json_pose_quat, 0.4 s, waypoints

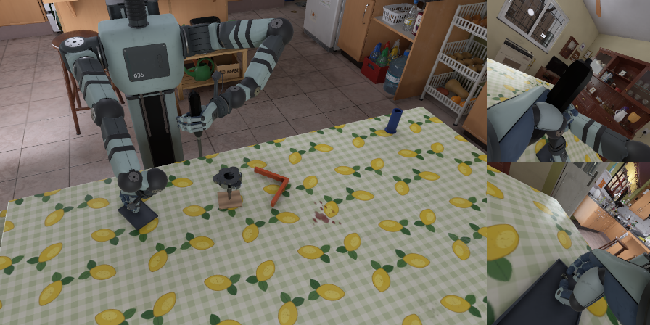R 484 -162 1, 5 -21 -98, -84 -54 7, 5, tips 15 27 90, 15 52 92, 6 36 63, -8 34 55. L 471 42 306, -16 -99 -2, -99 16 1, 0, tips 12 -47 98, 18 -44 104, 3 -42 103, -11 -43 103. Base. Camera 1295 -63 882, -69 25 -68, 34 94 1
{"right": {"position": [0.484, -0.162, 0.001], "rotation": [0.080, 0.873, -0.475, 0.074], "gripper": 0.005, "thumb": [0.015, 0.027, 0.090], "index": [0.015, 0.052, 0.092], "middle": [0.006, 0.036, 0.063], "ring": [-0.008, 0.034, 0.055]}, "left": {"position": [0.471, 0.042, 0.306], "rotation": [0.535, 0.467, -0.541, 0.450], "gripper": 0.000, "thumb": [0.012, -0.047, 0.098], "index": [0.018, -0.044, 0.104], "middle": [0.003, -0.042, 0.103], "ring": [-0.011, -0.043, 0.103]}, "base": [0.000, 0.000, 0.000]}

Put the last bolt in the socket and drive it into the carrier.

{"right": {"position": [0.489, -0.160, 0.000], "thumb": [0.015, 0.027, 0.091], "index": [0.014, 0.052, 0.092]}, "left": {"rotation": [0.532, 0.469, -0.544, 0.448], "thumb": [0.022, -0.052, 0.097], "index": [0.016, -0.036, 0.101], "middle": [0.004, -0.041, 0.103], "ring": [-0.011, -0.042, 0.103]}}
